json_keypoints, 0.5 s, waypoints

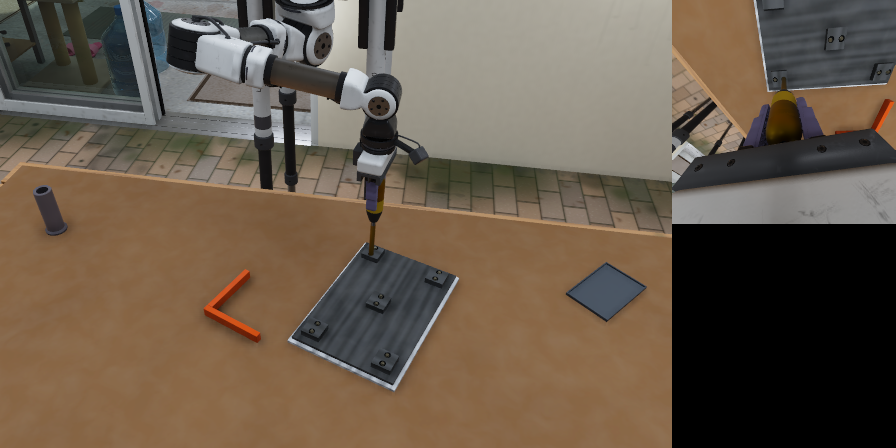R 600 217 940, 0 0 -100, 98 -18 0, 35. Base. Camera 1552 299 1671, -75 -13 -64, -17 98 1
{"arm": {"points": [600.7, 217.1, 1060.4, 573.3, 221.7, 940.4, 627.6, 211.9, 940.3]}, "base": [0.0, 0.0, 0.000]}

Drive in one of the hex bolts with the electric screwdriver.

{"arm": {"points": [600.6, 217.1, 1051.4, 590.3, 219.0, 931.4, 610.9, 215.3, 931.4]}, "base": [0.0, 0.2, 0.000]}
